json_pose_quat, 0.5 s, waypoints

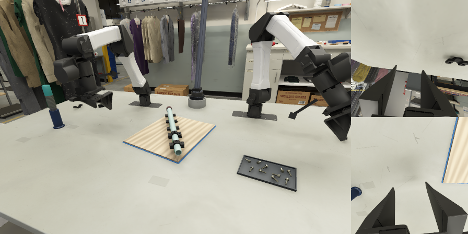R 399 -296 114, -7 0 -100, -1 100 0, 75. L 305 551 71, 31 60 -74, -91 40 -6, 61. Camera 971 268 381, -84 -35 -41, -37 93 -4
{"right": {"position": [0.399, -0.296, 0.114], "rotation": [0.034, 0.007, -0.999, -0.001], "gripper": 0.075}, "left": {"position": [0.305, 0.551, 0.071], "rotation": [0.317, -0.520, 0.774, 0.172], "gripper": 0.061}}

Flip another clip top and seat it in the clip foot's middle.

{"left": {"position": [0.195, 0.594, 0.048], "rotation": [0.323, -0.566, 0.714, 0.255], "gripper": 0.064}}
